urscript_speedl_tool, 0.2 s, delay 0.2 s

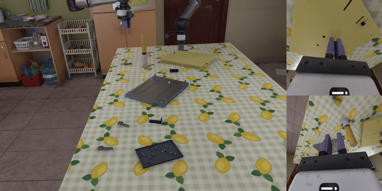R -122 292 1507, 0 100 0, 70 0 72, 18. L 241 488 1610, 0 100 0, 15 0 99, 7. Base. Camera 571, -3 47 88, 100 6 0

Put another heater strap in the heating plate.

speedl(in_tool([0.000, 0.000, 0.000, 0.00, 0.00, 0.00]), a=5) # right
rq_move(207) # right
speedl(in_tool([-0.046, -0.062, -0.008, 0.01, 0.01, -0.09]), a=5) # left
rq_move(255) # left
set_base([0.000, 0.000, 0.00])
